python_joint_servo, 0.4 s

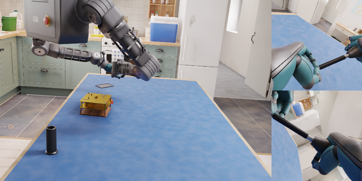R joints 38 24 -82 96 -45 -68 64, 571 -18 184, 76 -27 -59, 64 49 60, 0, tips 12 34 122, 19 38 120, 6 42 76, -10 38 74. L joints 15 40 -38 92 83 -34 22, 518 112 129, -14 -81 -56, -99 9 13, 0, tips 18 -38 106, 19 -52 108, 6 -44 64, -10 -43 57. Torso joints 606. Base. Camera -687 -1172 567, 70 66 -28, 70 -71 6
right.servo_j([0.672, 0.410, -1.433, 1.671, -0.787, -1.184, 1.109])
right.gripper.move(0.000)
right.move_thumb(0.012, 0.034, 0.122)
right.move_index(0.019, 0.038, 0.120)
right.move_middle(0.006, 0.042, 0.076)
right.move_ring(-0.010, 0.038, 0.074)
left.servo_j([0.267, 0.691, -0.655, 1.602, 1.449, -0.588, 0.391])
left.gripper.move(0.000)
left.move_thumb(0.018, -0.038, 0.106)
left.move_index(0.019, -0.052, 0.108)
left.move_middle(0.006, -0.044, 0.064)
left.move_ring(-0.010, -0.043, 0.057)
torso.move(0.606)
base.move(0.000, 0.000, 0.000)

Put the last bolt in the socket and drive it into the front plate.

right.servo_j([0.671, 0.409, -1.430, 1.673, -0.781, -1.188, 1.105])
right.move_thumb(0.030, 0.070, 0.104)
right.move_index(0.024, 0.015, 0.103)
right.move_middle(0.006, 0.042, 0.072)
right.move_ring(-0.010, 0.040, 0.066)
left.servo_j([0.090, 0.657, -0.587, 1.700, 1.156, -0.274, 0.486])
left.move_thumb(0.018, -0.041, 0.105)
left.move_index(0.020, -0.047, 0.104)
left.move_ring(-0.010, -0.042, 0.057)
